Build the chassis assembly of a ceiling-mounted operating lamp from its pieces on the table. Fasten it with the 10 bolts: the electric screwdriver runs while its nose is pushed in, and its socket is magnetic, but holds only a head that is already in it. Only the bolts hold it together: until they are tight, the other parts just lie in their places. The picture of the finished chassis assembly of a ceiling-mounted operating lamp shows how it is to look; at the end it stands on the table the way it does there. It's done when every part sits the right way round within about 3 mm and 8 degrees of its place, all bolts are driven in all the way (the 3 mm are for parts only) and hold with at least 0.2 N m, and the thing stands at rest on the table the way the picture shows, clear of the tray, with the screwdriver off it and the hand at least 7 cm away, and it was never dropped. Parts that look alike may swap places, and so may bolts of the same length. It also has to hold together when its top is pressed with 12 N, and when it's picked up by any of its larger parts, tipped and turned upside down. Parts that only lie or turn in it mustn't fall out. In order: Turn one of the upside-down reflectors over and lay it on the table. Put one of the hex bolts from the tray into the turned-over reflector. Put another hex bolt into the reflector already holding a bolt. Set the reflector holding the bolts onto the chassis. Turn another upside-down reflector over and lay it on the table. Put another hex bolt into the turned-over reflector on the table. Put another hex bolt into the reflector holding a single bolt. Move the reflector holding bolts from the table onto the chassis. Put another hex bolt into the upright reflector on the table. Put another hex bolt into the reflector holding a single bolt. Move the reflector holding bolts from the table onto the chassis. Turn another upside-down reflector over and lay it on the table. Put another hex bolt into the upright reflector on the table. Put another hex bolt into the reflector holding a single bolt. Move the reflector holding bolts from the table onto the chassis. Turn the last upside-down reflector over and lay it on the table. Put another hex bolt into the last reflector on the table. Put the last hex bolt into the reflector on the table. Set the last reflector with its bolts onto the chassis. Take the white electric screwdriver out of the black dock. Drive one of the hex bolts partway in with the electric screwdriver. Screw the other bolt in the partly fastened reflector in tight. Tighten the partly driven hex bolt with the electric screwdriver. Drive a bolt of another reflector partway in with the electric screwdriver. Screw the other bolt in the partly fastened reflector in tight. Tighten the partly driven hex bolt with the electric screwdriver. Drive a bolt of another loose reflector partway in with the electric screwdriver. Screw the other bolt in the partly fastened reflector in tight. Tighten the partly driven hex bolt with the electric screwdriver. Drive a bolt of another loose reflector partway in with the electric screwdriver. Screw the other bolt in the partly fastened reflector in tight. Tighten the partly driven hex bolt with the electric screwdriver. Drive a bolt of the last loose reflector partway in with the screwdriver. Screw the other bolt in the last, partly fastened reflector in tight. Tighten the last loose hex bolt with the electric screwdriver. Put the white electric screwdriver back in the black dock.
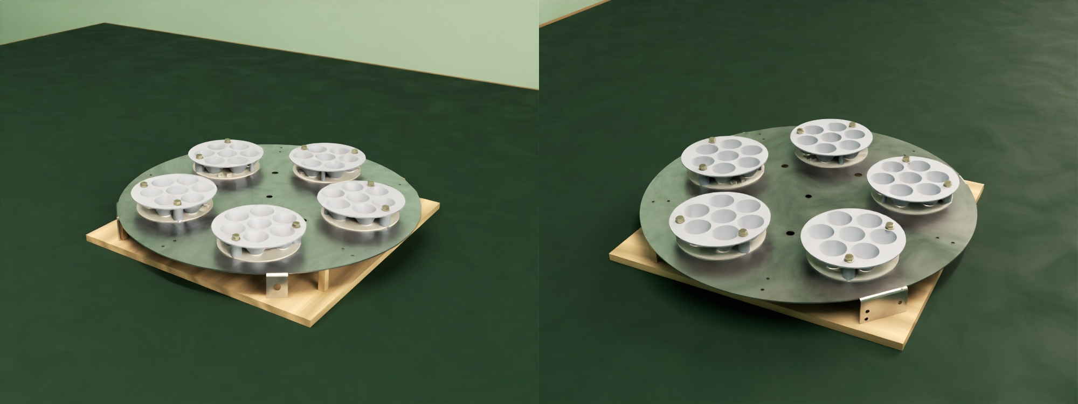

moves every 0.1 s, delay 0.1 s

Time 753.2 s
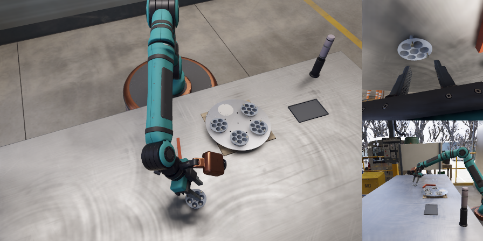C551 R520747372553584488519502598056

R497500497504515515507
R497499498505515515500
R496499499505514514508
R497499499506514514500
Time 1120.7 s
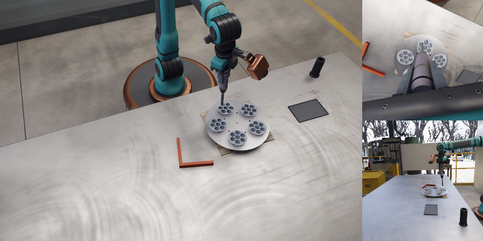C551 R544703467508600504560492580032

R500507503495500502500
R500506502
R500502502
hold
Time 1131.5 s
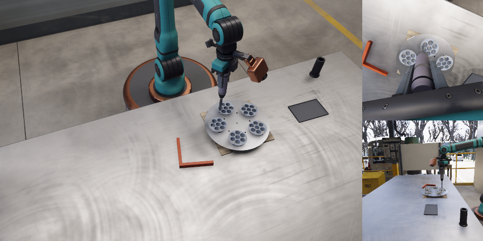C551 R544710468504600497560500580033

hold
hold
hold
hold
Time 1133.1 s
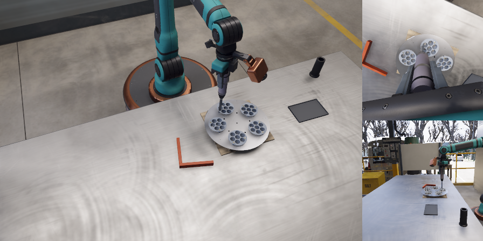C551 R544710468505600497560500580033

hold
hold
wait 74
R502501502499500502500
R505499504497500504500
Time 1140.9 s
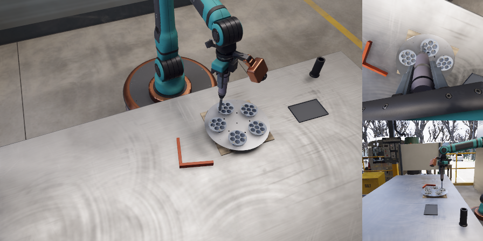C551 R544710468505600497560500580033

R509499506496500507500
R511499507495500508500
R512501507495500509500
R513501507495500509500
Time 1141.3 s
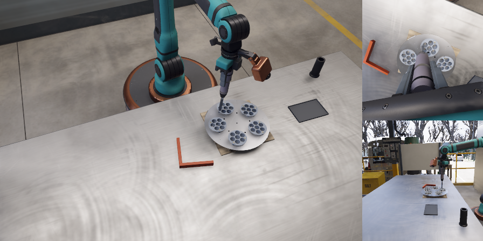C551 R548710470495600492559509580033

R513501508495500509500
R513502508495500509500
R513502509494500509500
R513502508495500509500
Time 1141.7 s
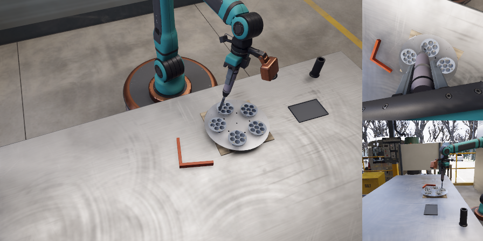C551 R552710472483597486558522579033

R512502508495500508500
R511501507496500507500
R510501507496499506500
R510500507497500505500
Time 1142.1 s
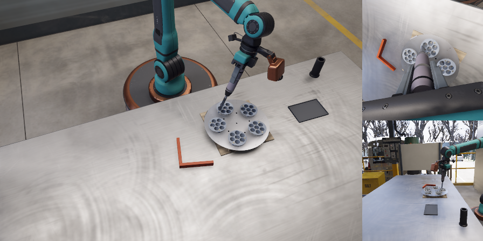C551 R556712474473594480555532577033

R508498506497500504500
R505495504
R502491503
R501488502501500499500
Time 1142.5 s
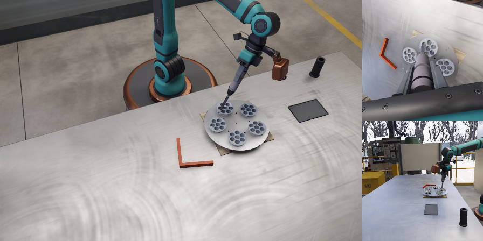C551 R560711476468592477553538576033

R500481501
R500473501
R508466506500500499500
R520464513501500498500
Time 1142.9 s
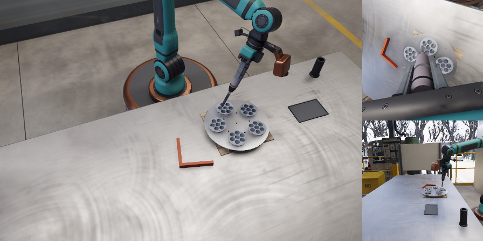C551 R560705476469592478553536577033

R535469521502500497500
R546479526502500495500
R553486530503501495500
R556490532503501494500
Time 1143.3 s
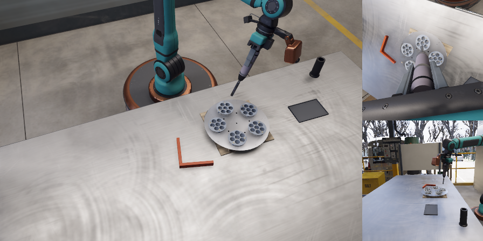C551 R573695483473594480555532577033

R558490532503501494500
R558490532503500494500
R557490532503500494500
R557490532503500494500
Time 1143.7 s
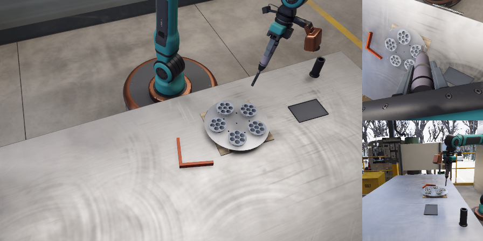C551 R591693493479596483557527578033

R557490532503500494500
R558490532503500494500
R558491532503500494500
R557491532503500494500
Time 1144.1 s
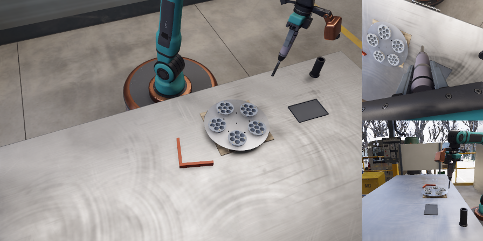C551 R614689506486598487559519579033

R557490532503500494500
R557489532504500494500
R558488532504500494500
R558489532503500494500
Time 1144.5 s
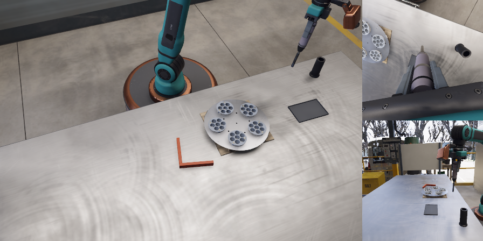C551 R635686517493599491560512579033

R558489532503500494500
R558490533503500494500
R553496530503500494500
R547504527503500495500
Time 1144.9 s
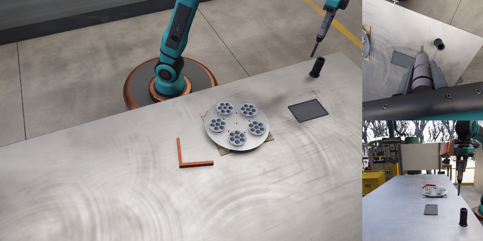C551 R655683528500600494560505580033

R532514519502500496500
R517522511
R506523505
R500517502
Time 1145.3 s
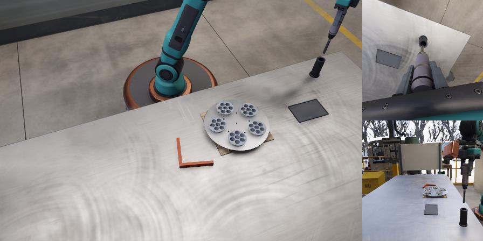C551 R666689534504600497560500580033

R499509501
hold
hold
hold
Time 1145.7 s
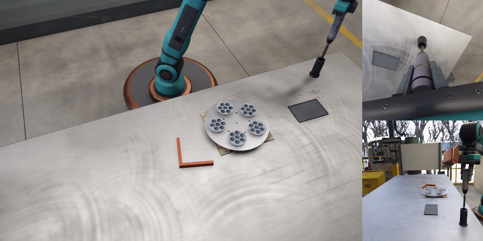C551 R666693534504600497560500580033

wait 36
R499498501
R499503501
R499509501
R499518501
R498525501
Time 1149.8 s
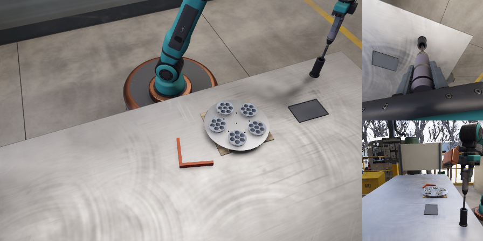C551 R666695534504600497560500580033

R498529501
R498530501
R499530501
R499529501
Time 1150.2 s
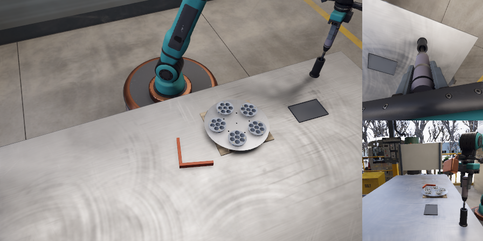C551 R666706534504600497560500580033

R499527501
R499522501
R499515501
R498509501
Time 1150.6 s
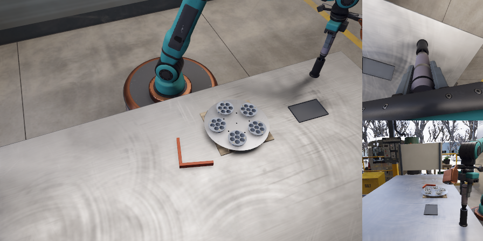C551 R666716534504600497560500580033

hold
R499500501
hold
hold
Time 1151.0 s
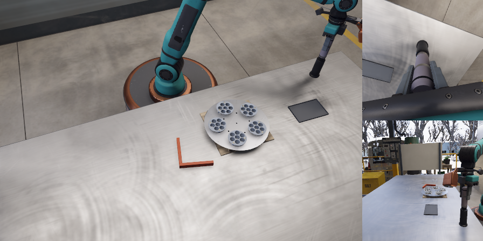C551 R666718534504600497560500580033

hold
R499497501
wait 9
R499499501500500499528
hold
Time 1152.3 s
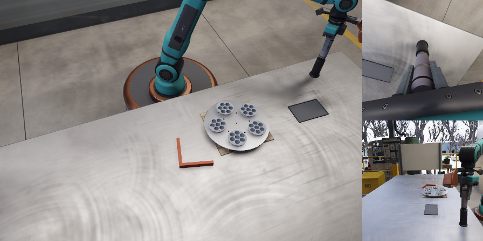C551 R666718534504600497560500580034

R499498501
hold
hold
R499495501
R499489501
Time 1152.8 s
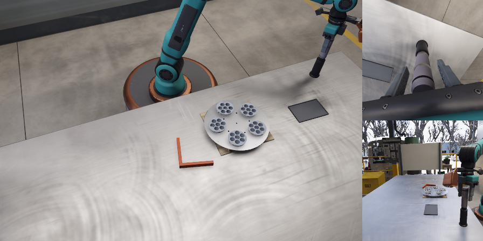C551 R666718534505600497560500580061

R499480501
R499472501
R499464501
R499457501
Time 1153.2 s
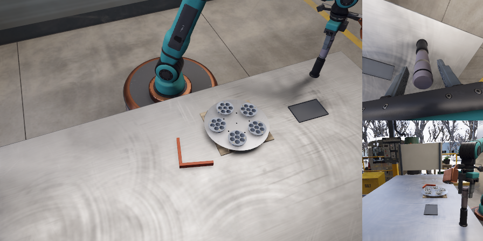C551 R666711534505600497560500580061

R499455501
R499458501
R499465501
R500473501
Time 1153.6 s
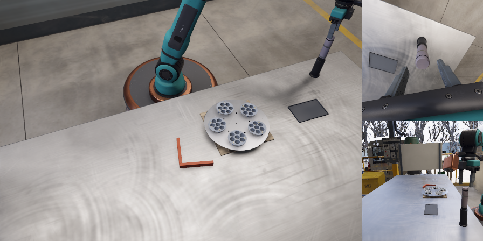C551 R666698534505600497560500580061

R499482501
R499491501
hold
hold
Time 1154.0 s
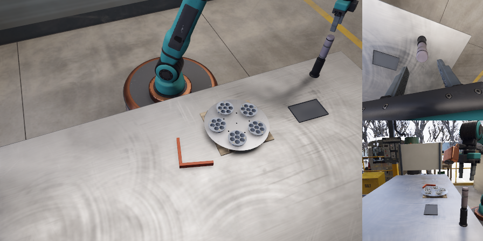C551 R666691534505600497560500580061

hold
hold
hold
hold
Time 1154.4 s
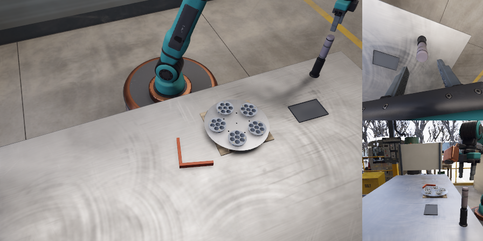C551 R666691534505600497560500580061

hold
hold
hold
hold
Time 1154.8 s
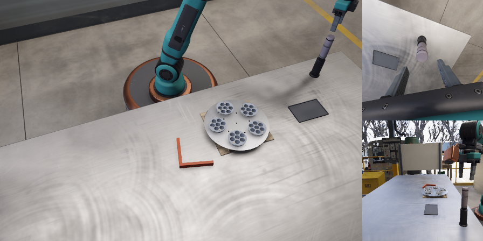C551 R666691534505600497560500580061

done
